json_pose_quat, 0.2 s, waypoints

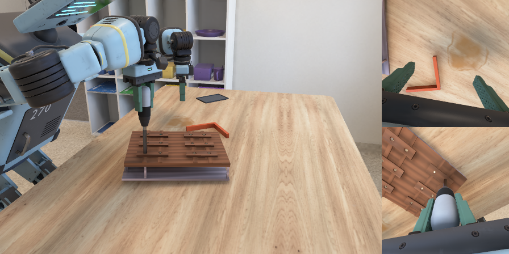R 482 -71 992, -3 -3 -100, -34 -94 4, 36. L 479 330 912, -1 0 -100, -30 95 0, 110. Base. Camera 837 -894 1286, -24 90 -38, 97 25 -1
{"right": {"position": [0.482, -0.071, 0.992], "rotation": [0.016, 0.985, -0.171, -0.012], "gripper": 0.036}, "left": {"position": [0.479, 0.330, 0.912], "rotation": [0.003, 0.150, -0.989, -0.001], "gripper": 0.110}, "base": [0.000, 0.000, 0.000]}

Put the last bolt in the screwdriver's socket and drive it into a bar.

{"right": {"position": [0.510, -0.060, 0.990], "rotation": [0.001, 0.984, -0.178, -0.001], "gripper": 0.001}, "left": {"position": [0.478, 0.330, 0.911], "rotation": [0.002, 0.153, -0.988, 0.000]}}
